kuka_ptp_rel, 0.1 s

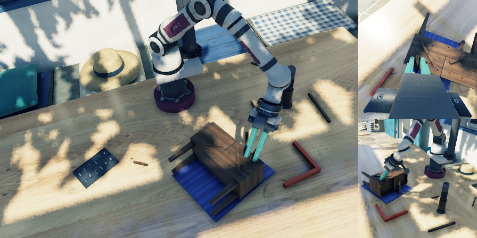R joints -35 41 90 -61 64 95, 457 149 133, 35 -44 -83, -77 -63 1, 16. Camera 971 -83 947, -67 5 -74, 24 96 -14

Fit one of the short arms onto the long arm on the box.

PTP_REL {A1 -0.72, A2 -0.56, A3 -0.15, A4 -1.37, A5 1.79, A6 -0.03}
